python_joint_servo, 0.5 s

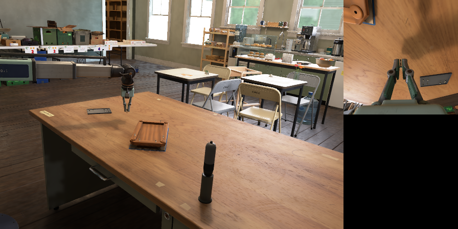R joints 17 87 160 160 8 -86 -72, 813 -195 79, 7 12 -99, -82 57 1, 6. Torso joints 610. Base. Camera -148 -1502 578, 68 66 -31, 71 -70 6
arm.servo_j([0.289, 1.526, 0.160, 0.160, 0.134, -1.493, -1.263])
arm.gripper.move(0.006)
torso.move(0.610)
base.move(0.000, 0.000, 0.000)

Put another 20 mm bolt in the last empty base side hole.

arm.servo_j([0.527, 1.498, 0.179, 0.179, 0.542, -1.433, -1.479])
arm.gripper.move(0.000)
